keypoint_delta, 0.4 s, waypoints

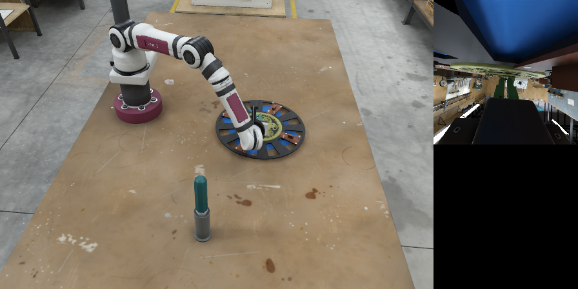R 144 772 946, 18 40 90, -98 1 20, 6. Camera 1563, 0 69 72, 100 0 0

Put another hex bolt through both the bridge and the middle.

R500503500494498501506498499
